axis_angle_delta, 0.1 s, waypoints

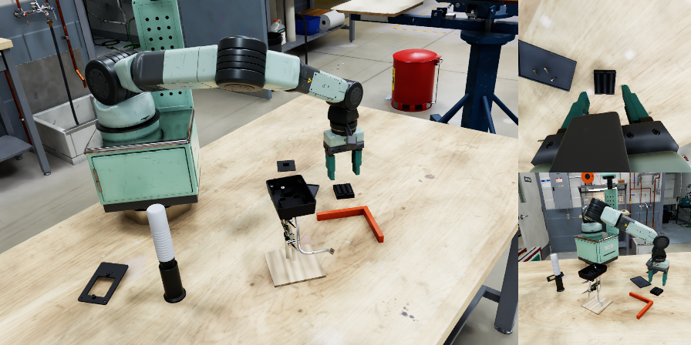R 42 517 69, 0 0 -100, -18 98 0, 61. Camera 1174 269 727, -87 2 -49, 7 99 -9

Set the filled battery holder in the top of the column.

position: -0.1 0.0 -0.9; rotation: 0.00 0.00 -1.00 10.9
